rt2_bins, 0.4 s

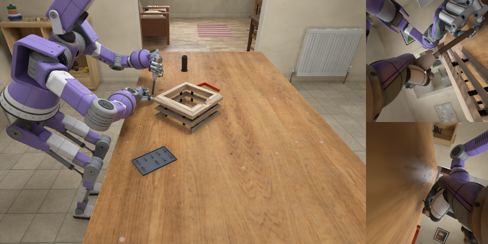R 466 98 13, 79 46 -39, -52 85 -4, 0, tips 18 39 106, 19 52 108, 7 45 63, -10 43 56. L 536 73 167, 70 -71 -8, 69 70 -18, 0, tips 35 -65 102, 20 -37 69, 6 -36 68, -9 -32 64. Base. Camera 604 -1086 638, 2 83 -56, 100 -2 1

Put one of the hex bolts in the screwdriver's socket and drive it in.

0 128 128 128 128 128 128 255 128 128 128 128 128 128 128 128 128 128 128 128 127 127 124 128 128 128 255 128 128 128 128 128 128 127 128 128 128 128 128 128 128 128
